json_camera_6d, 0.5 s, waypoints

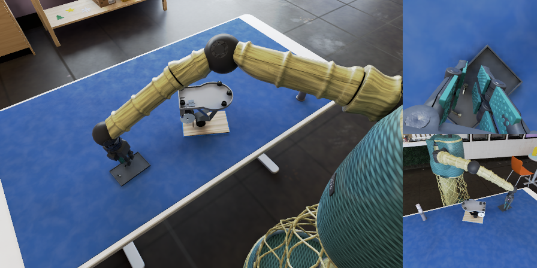R -320 103 1110, 6 45 89, 95 26 -19, 20. Base. Camera 981, 0 -61 -79
{"arm": {"position": [-0.320, 0.103, 1.110], "rotation": [0.319, -0.854, 0.411, 0.946, 0.260, -0.194], "gripper": 0.020}, "base": [0.000, 0.000, 0.000]}

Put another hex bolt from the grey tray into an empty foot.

{"arm": {"position": [-0.318, 0.110, 1.123], "rotation": [0.309, -0.861, 0.403, 0.949, 0.250, -0.193], "gripper": 0.016}, "base": [0.000, 0.000, 0.000]}
